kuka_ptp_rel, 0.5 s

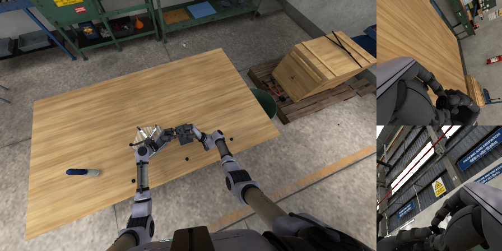R joints 15 -1 47 125 -81 -79, 452 18 174, -1 100 0, 67 0 74, 4, tips 15 34 125, 22 61 126, 5 45 66, -12 42 58, -27 39 53. L joints -6 -3 98 68 -58 32, 448 32 172, 0 -100 0, -91 0 42, 4, tips 15 -34 124, 22 -61 125, 5 -44 66, -12 -41 59, -27 -39 53. Torso joints 563. Base. Camera 215 -7 890, 36 -4 -93, -12 -99 0

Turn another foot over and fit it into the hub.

R: PTP_REL {A1 -0.05, A2 0.00, A3 0.05, A4 0.00, A5 0.01, A6 0.01}
R: GRIP(9.3)
R: SET_thumb({thumb_x -1.4, thumb_y -6.9, thumb_z 0.3})
R: SET_index({index_x 0.2, index_y 6.7, index_z 0.3})
L: GRIP(0.0)
L: SET_ring({ring_x -0.1, ring_y -0.8, ring_z -0.9})
